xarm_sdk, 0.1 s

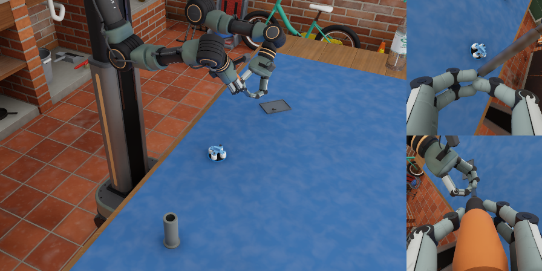R 474 -60 284, 2 68 -73, 71 -53 -47, 21, tips 0 -19 145, 12 20 146, -12 18 146. L 474 45 173, -6 -67 -74, -70 -50 51, 0, tips 0 6 130, 12 -5 131, -12 -4 130. Base. Camera 959 -1062 924, -41 68 -61, 85 52 1
right.set_servo_cartesian([473.6, -59.7, 283.6, -147.4, -29.4, 35.7])
right.set_gripper_position(142)
right.move_thumb(0.0, -19.2, 145.0)
right.move_index(11.5, 20.2, 146.1)
right.move_middle(-11.5, 17.8, 146.0)
left.set_servo_cartesian([474.2, 44.6, 173.3, 145.7, -26.1, -37.6])
left.set_gripper_position(0)
left.move_thumb(0.0, 6.2, 129.6)
left.move_index(11.5, -4.7, 130.8)
left.move_middle(-11.5, -3.8, 130.2)
base.move(0.0, 0.0, 0.0)

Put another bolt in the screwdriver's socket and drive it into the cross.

right.set_servo_cartesian([473.3, -59.9, 284.9, -147.4, -29.4, 35.8])
right.set_gripper_position(43)
right.move_thumb(0.0, 3.7, 134.2)
right.move_index(11.5, 0.1, 138.1)
right.move_middle(-11.5, -1.2, 137.3)
left.set_servo_cartesian([474.0, 44.8, 173.3, 145.7, -26.2, -37.6])
left.move_thumb(0.0, 10.2, 129.6)
left.move_index(11.5, -8.8, 130.8)
left.move_middle(-11.5, -7.8, 130.2)
base.move(0.1, -0.1, 0.0)
